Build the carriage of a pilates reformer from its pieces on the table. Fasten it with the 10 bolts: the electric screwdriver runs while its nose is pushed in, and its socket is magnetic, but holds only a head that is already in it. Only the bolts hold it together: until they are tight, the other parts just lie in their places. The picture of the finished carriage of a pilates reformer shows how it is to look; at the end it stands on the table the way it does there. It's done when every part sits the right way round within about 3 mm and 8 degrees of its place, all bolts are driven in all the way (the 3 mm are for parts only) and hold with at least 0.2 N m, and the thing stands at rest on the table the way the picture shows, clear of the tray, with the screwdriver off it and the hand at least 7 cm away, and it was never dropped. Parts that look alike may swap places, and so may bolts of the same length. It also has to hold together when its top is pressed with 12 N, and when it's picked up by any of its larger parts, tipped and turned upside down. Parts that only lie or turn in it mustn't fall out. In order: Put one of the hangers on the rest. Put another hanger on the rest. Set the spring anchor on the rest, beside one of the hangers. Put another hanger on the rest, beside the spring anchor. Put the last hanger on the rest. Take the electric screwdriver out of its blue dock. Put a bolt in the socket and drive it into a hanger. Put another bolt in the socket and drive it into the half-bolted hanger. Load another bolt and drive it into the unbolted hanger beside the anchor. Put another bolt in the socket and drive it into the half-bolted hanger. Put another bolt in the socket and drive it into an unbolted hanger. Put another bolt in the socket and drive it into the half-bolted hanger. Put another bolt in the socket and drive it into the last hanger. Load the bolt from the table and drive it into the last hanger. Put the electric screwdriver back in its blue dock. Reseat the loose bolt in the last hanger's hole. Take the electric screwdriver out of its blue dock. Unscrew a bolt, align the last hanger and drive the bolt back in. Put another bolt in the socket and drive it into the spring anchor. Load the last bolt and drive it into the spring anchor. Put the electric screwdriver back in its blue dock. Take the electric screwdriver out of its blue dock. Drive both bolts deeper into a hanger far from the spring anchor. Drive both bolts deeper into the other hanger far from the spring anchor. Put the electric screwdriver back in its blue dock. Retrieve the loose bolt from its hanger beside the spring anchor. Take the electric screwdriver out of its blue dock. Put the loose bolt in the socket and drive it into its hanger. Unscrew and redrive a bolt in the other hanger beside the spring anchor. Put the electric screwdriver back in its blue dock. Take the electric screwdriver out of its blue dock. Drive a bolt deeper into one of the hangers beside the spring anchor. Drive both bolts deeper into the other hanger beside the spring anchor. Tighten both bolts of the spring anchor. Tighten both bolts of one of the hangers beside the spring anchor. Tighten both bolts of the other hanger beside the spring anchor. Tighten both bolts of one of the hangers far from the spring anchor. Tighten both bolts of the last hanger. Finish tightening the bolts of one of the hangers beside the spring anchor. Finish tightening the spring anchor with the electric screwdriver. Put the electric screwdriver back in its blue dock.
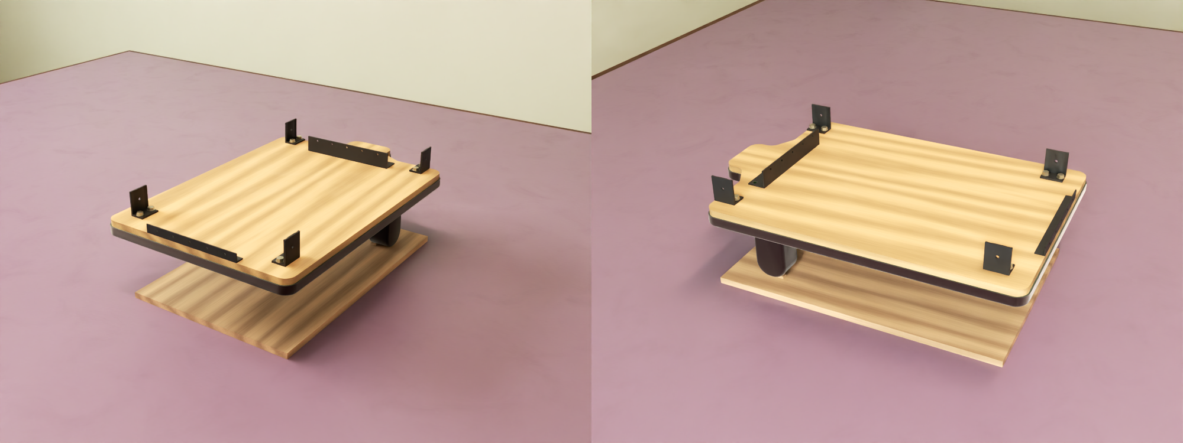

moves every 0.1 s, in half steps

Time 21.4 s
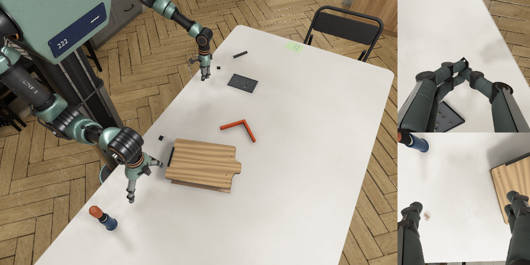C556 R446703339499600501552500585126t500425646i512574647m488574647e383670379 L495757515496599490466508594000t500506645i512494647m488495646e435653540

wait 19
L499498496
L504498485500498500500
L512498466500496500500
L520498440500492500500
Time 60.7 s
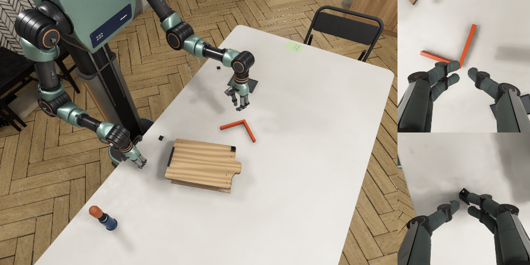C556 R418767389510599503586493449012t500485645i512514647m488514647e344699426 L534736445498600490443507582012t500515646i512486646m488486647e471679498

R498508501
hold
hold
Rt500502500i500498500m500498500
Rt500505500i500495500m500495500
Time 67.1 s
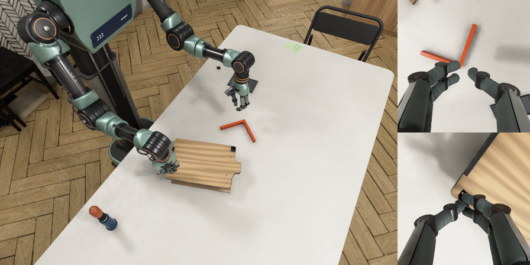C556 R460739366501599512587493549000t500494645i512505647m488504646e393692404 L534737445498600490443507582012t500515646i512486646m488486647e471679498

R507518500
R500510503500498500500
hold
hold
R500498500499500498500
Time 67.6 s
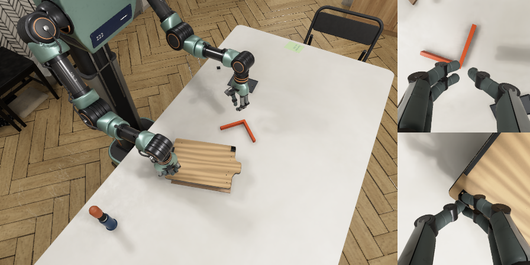C556 R460741366501599512586493551000t500494645i512505647m488504646e394691404 L534737445498600490443507582012t500515646i512486646m488486647e471679498

R498498501
hold
hold
hold
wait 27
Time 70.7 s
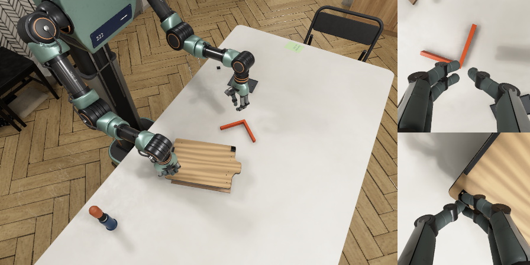C556 R460741366501599512586493551000t500494645i512505647m488504646e394691404 L534737445498600490443507582012t500515646i512486646m488486647e471679498

R498502501
R500510500501500502500
R500516500
R500518500500498503500
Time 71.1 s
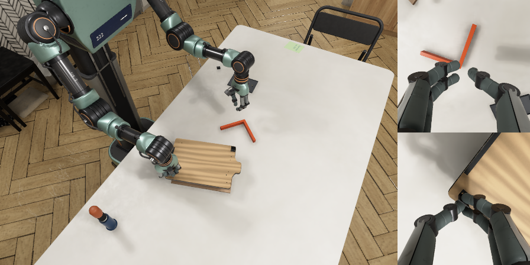C556 R460744365500599513586493551000t500494645i512505647m488504646e394691404 L534737445498600490443507582012t500515646i512486646m488486647e471679498

R500516500
R500512500
R498508501500500500500
R498506504
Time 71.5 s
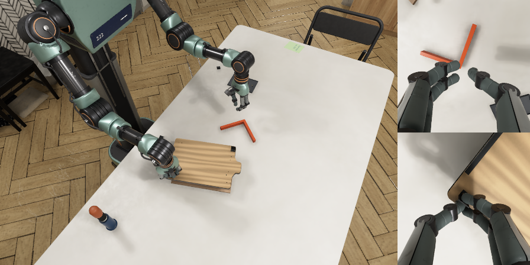C556 R460747365500599512585494552000t500494645i512505647m488504646e395691404 L534736445498599490443507582012t500515646i512486646m488486647e471679498

hold
hold
Rt500499500i500501500m500501500
R498498501t500494500i500506500m500506500
Rt500491500i500510500m500510500
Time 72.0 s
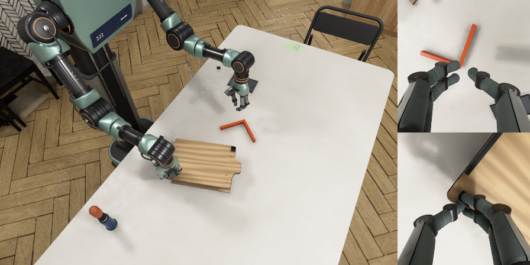C556 R460747366500599512585494552000t500492645i512506646m488506646e395691404 L534737445498600490443507582012t500515646i512486646m488486647e471679498

Rt500491501m500510501
hold
Ri500503500m500503500
Rm500501500
hold
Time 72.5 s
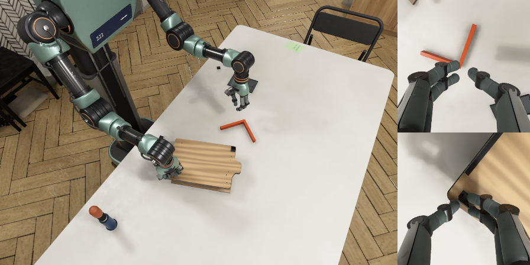C556 R460747365500599512585494552012t500485646i512514646m488514647e395691404 L534737445498600490443507582012t500515646i512486646m488486647e471679498

R498492501
R498486501
R498480501
R497474500
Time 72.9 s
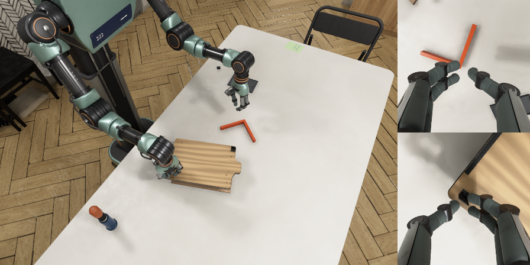C556 R460745365500599512585494552012t500485646i512514646m488514647e395691404 L534737445498600490443507582012t500515646i512486646m488486647e471679498

R498468501
R498464501
R500466503
R500472503
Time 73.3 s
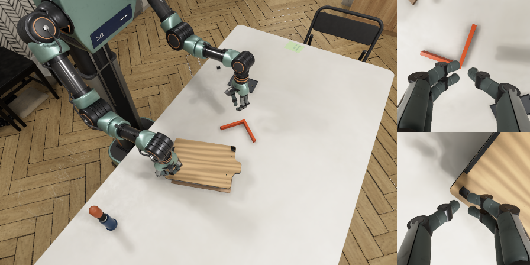C556 R460738365500599512585494552012t500485646i512514646m488514647e395691403 L534737445498600490443507582012t500515646i512486646m488486647e471679498

R500482503
R497492502
hold
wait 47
L499500506
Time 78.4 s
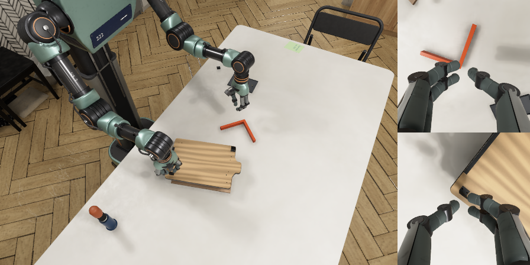C556 R460737365500599512585494552012t500485646i512514646m488514647e395690403 L534737445498600490443507582012t500515646i512486646m488486647e471679498

L501502514
L504508529
L510516550500500503500
L515522571501500504500
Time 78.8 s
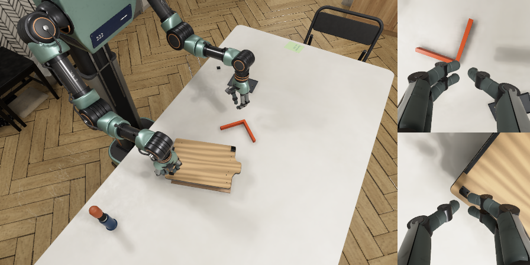C556 R460737365500599512585494552012t500485646i512514646m488514647e395690403 L535738450498599490443507582012t500515646i512486646m488486647e471681502

L522526591501500504500
L525526601
L522524608500502503500
L518520609500502503500
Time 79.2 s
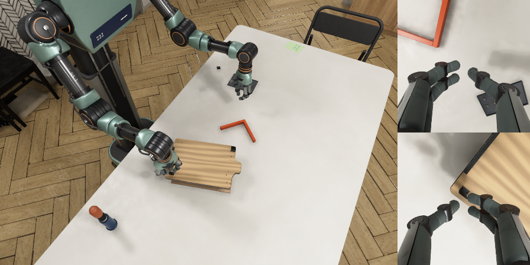C556 R460737365500599512585494552012t500485646i512514646m488514647e395690403 L540744470495599490443505582012t500515646i512486646m488486647e474685515

L514518609500502503500
L512516608501504502500
L511512609501506502500
L511506606501506502500
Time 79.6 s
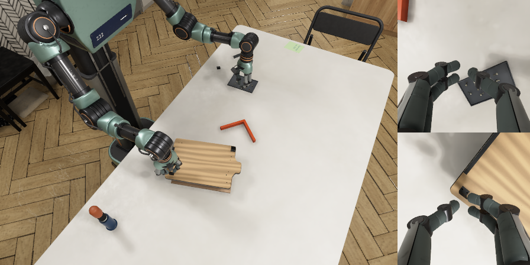C556 R460737365500599512585494552012t500485646i512514646m488514647e395690403 L543748492494599491446504584012t500515646i512486646m488486647e475688531

L512506608503506500500
L511510606503506500500
L508520601503506500500
L508528601502506499500
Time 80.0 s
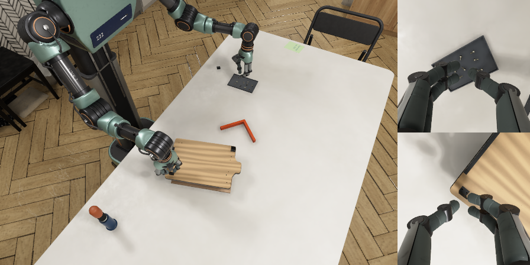C556 R460737365500599512585494552012t500485646i512514646m488514647e395690403 L546750514493599493449502586012t500515646i512486646m488486647e476687546

L509530603
L510530607502504499500
L508524606502504496500
L507520607504504495500
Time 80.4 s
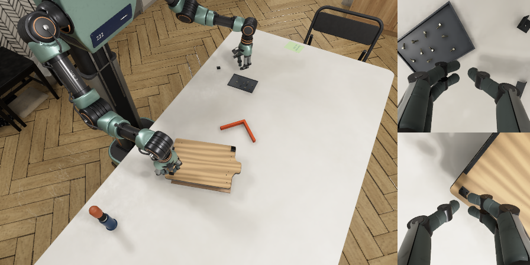C556 R460737365500599512585494552012t500485646i512514646m488514647e395690403 L548757535493600494452502588012t500515646i512486646m488486647e476684557

L506512610504504495500
L506508610504504495500
L505502608504502495500
L503498605505502494500
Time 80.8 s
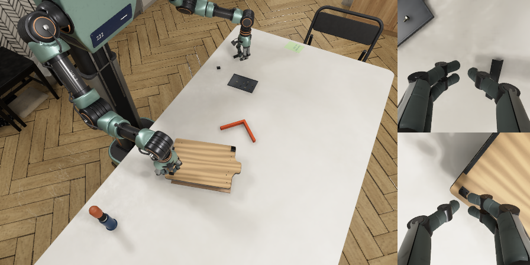C556 R460737366500599512585494552012t500485646i512514646m488514647e395690403 L550759558497600496454502589012t500515646i512486646m488486647e476679568

L503494592505502494500
L501494576504502495500
L502494553502500496500
L501496534502500496500
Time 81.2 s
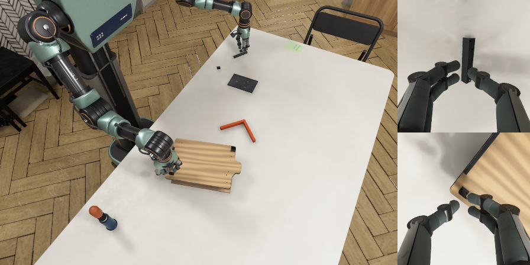C556 R460737366500599512585494552012t500485646i512514646m488514647e395690403 L551759574500600499455501589012t500515646i512486646m488486647e476675575

hold
hold
hold
L497496500
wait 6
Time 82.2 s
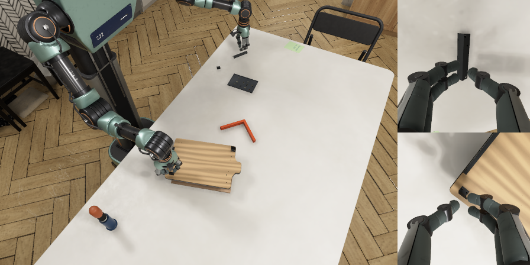C556 R460737366500599512585494552012t500485646i512514646m488514647e395690403 L551759576501600499455501589012t500515646i512486646m488486647e475675576

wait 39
Lt500502500i500497500m500498500
L496496498500492500500t500511500i500489500m500489500
L496496498500480500500t500519500i500481500m500481500
L496494498500458500500t500525500i500475500m500475500
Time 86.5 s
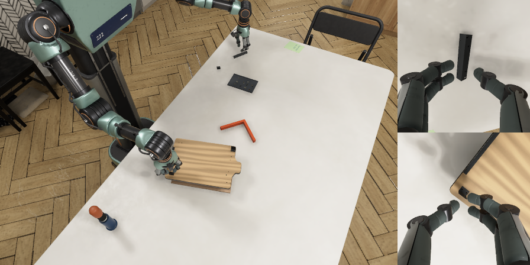C556 R460737366500599512585494552012t500485646i512514646m488514647e395690403 L551759576501600499447501585037t500528646i512474647m488474647e475675576

L498492497500438500500t500527500i500473500m500473500
L498490494500418500500t500527500i500472500m500472500
L497490492500406500500t500523500i500473500m500473500
L497490492500396500500t500517499m500482499
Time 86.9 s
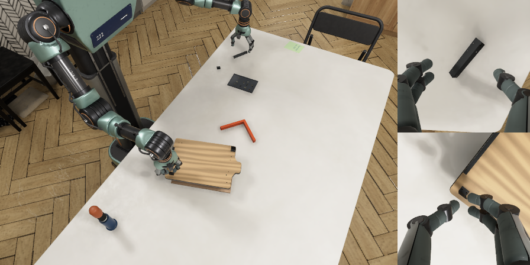C556 R460737366500599512585494552012t500485646i512514646m488514647e395690403 L551757574501600500409501540102t500559646i512440647m488440648e475675576

L495490494500398500500
L495490494500404500500
L495492494500418500500t500502500
L496494495500436500500
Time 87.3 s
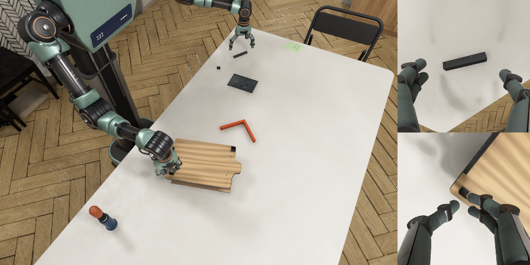C556 R460737366500599512585494552012t500485646i512514646m488514647e395690403 L551756573501600501402501478114t500566646i512435647m488435647e474675577

L496494498502458499500
L496494498502478499500
L497496500
hold
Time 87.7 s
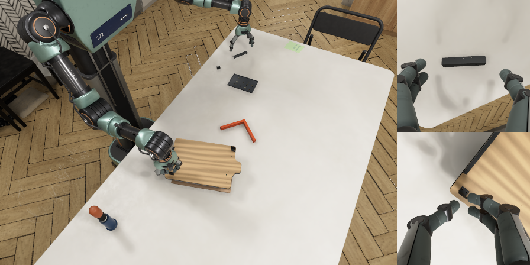C556 R460737366500599512585494552012t500485646i512514646m488514647e395690403 L551756573501600502407502464114t500566646i512435647m488435647e474675577

hold
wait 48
B500506500
B500519500
B500536500
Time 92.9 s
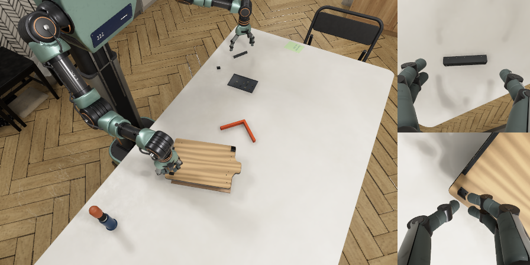C556 R461737367500599513585493552012t500485646i512514646m488514647e397690405 L552755575501600502407502464114t500566646i512435647m488435647e475675580

B500550500
B500558500
B500561500
B500558500
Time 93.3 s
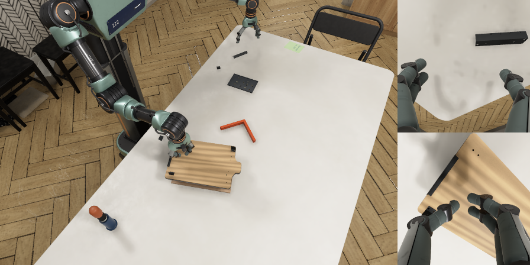C556 R474736387499599512585494552012t500485646i512514646m488514647e408690424 L564756595501600502407501464114t500566646i512435647m488435647e487675598

B500549500
B500534500
B500518500
hold
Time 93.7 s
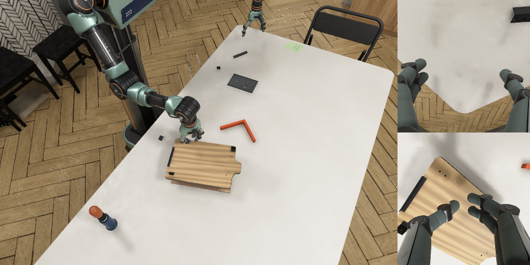C556 R482736401499599512585494552012t500485646i512514646m488514647e416690437 L573756609501600501407501465114t500566646i512435647m488435646e495675612

hold
hold
hold
hold
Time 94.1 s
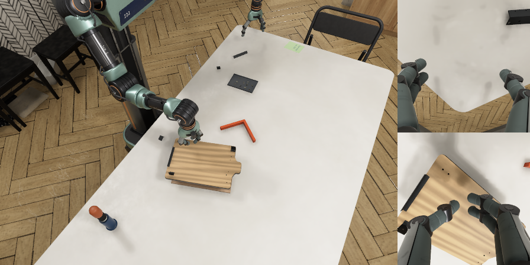C556 R481737399500599512585494552012t500485646i512514646m488514647e416690437 L572755607501600502407502465114t500566646i512435647m488435646e495675611

hold
hold
hold
hold
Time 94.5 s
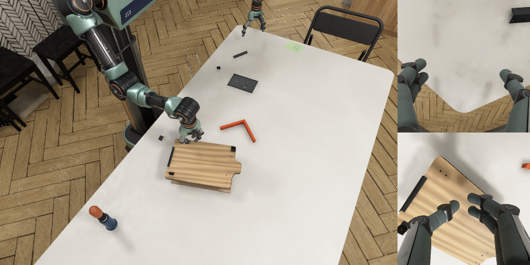C556 R481737400500599512585494552012t500485646i512514646m488514647e416690437 L572756608501600502407501464114t500566646i512435647m488435646e495675612

hold
hold
L498498497
L493498488
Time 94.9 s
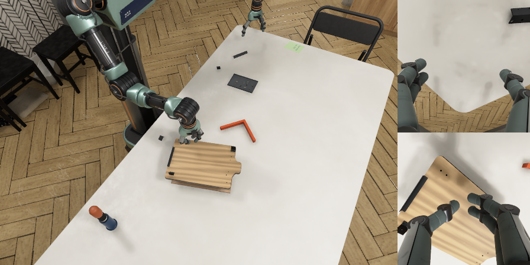C556 R481737400500599512585494552012t500485646i512514646m488514647e416690437 L572756608501600502407502464114t500566646i512435647m488435646e495675612

L487500475
L476504458501502502500
L469506441
L460506425
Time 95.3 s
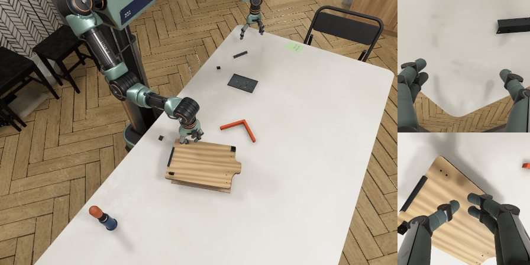C556 R481737400500599512585494552012t500485646i512514646m488514647e416690437 L568757600500600502406501465114t500566646i512435647m488435646e492678611

L453502420
L447498418
L446494420
L445490426499500498500
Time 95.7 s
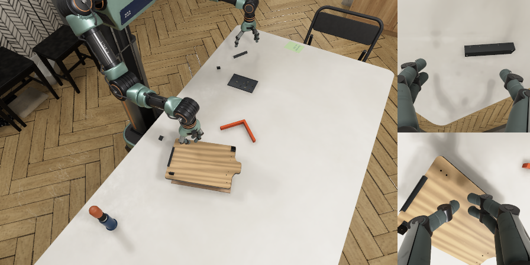C556 R481737400500599512585494552012t500485646i512514646m488514647e416690437 L559757583501600502406501465114t500566646i512435647m488435646e485683610

L452488441
L465492459497498500500
L478494477
L488496491
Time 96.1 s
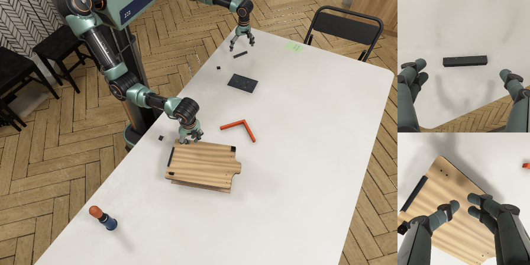C556 R481737400500599512585494552012t500485646i512514646m488514647e416690437 L551756574501600501407502464114t500566646i512435647m488435646e480686609

L496498498500500500500
hold
hold
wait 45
L497498500
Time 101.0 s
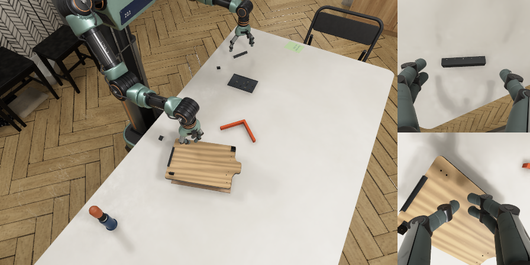C556 R481737400500599512585494552012t500485646i512514646m488514647e416690437 L551756573501600501407502464114t500566646i512435647m488435646e480687609

L497506500
L497516500
L496530501
L496540501
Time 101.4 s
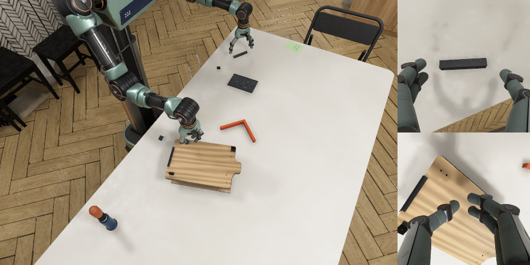C556 R481737400500599512585494552012t500485646i512514646m488514647e416690437 L551760573501600501407502464114t500566646i512435647m488435646e479688607

L497540502
L500534500
L500526500
L499518498
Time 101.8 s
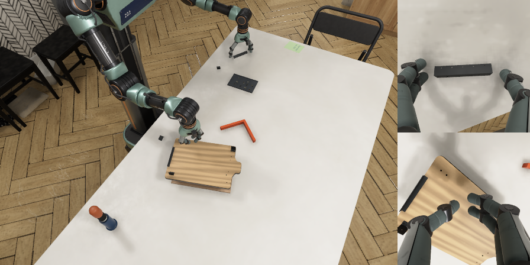C556 R481737400500599512585494552012t500485646i512514646m488514647e416690437 L551767573501600501407502464114t500566646i512435647m488435646e479690603

L499508498
hold
hold
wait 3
L498500501
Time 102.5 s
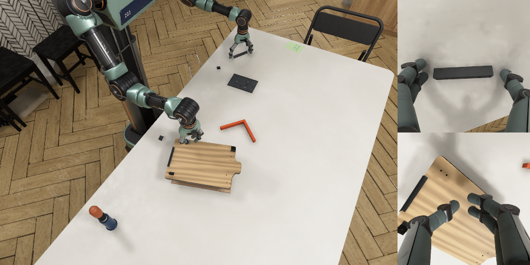C556 R481737400500599512585494552012t500485646i512514646m488514647e416690437 L551768573501600501407502464114t500566646i512435647m488435646e478690602

hold
L498502501
L497502500
L497504500
